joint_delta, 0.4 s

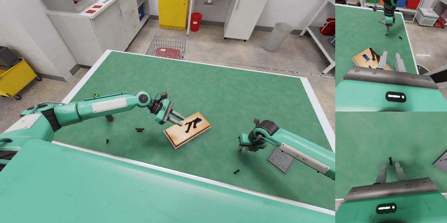R joints 43 56 -76 104 -121 71 45, 479 -319 44, 0 1 -100, 8 -100 -1, 26. L joints 43 46 -69 108 109 -41 -67, 473 35 200, -7 -89 -45, -99 10 -4, 24. Torso joints 751. Base. Camera 125 17 771, 56 13 -82, 23 -97 0

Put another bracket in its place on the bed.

R500499500499500500499500 L451539531560532560513495
